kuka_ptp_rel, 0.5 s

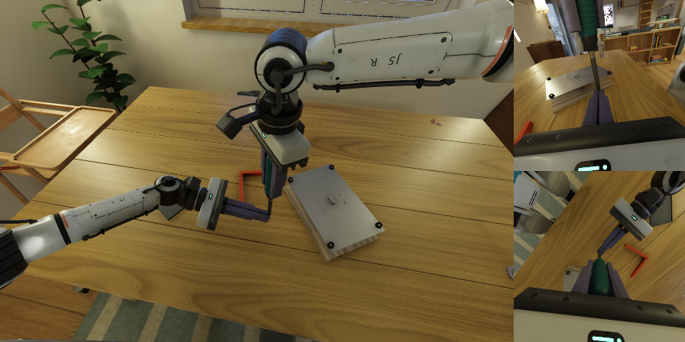R joints 106 15 -104 97 -75 79 -38, 423 -20 993, 0 0 -100, 90 44 0, 31. L joints 44 38 -74 80 -39 49 -102, 424 -8 853, -9 -95 -29, -100 9 0, 2. Torso joints 398. Base. Camera 148 3 1364, 65 2 -76, 4 -100 0

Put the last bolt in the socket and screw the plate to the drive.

R: PTP_REL {A1 2.75, A2 -0.88, A3 -3.45, A4 0.00, A5 2.48, A6 -2.95, A7 36.24}
R: GRIP(0.5)
L: PTP_REL {A1 -0.04, A2 -0.01, A3 0.02, A4 -0.05, A5 0.02, A6 0.04, A7 -0.06}
L: GRIP(0.1)
